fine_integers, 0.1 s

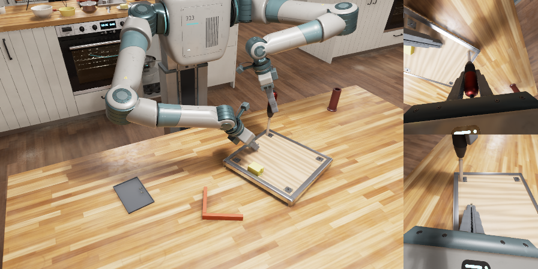R 516 49 52, -11 63 -77, 99 17 0, 2. L 456 166 175, 17 32 -93, -87 50 1, 32. Camera 1320 -554 820, -74 34 -58, 42 91 0
51638,4943,5223,-16380,-19450,-5950,174,45630,16573,17550,-14058,24359,2748,3198

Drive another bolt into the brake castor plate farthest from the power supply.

51648,4976,4632,-16388,-19440,-5957,0,45600,16522,17668,-14049,24343,2715,2285
